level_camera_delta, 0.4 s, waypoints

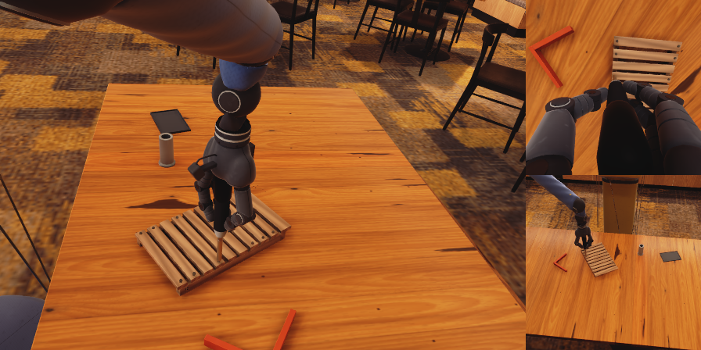R -19 548 610, -2 100 1, -65 -2 76, 15, tips 0 -18 175, 15 24 178, -15 16 176. Base. Camera 708, 6 58 81, 100 -10 0

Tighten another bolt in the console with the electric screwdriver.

R499501500500500500485t500517493i500482494m500490496 B500500500
